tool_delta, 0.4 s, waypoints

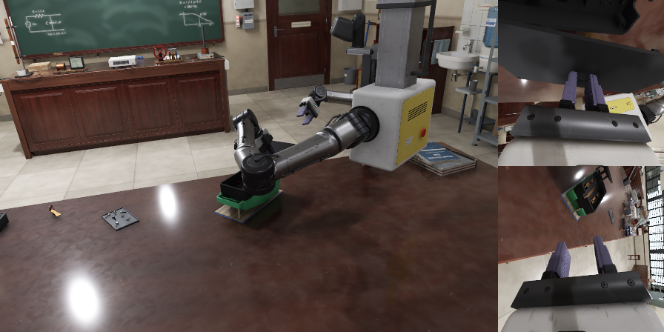R 229 542 1736, -51 44 -74, -52 -84 -15, 41. L 49 570 1353, 50 86 2, 49 -30 82, 17. Base. Camera 779, -2 41 91, 100 6 0

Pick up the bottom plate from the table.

R508513509499519471503 L502581523483505475483 B500500500
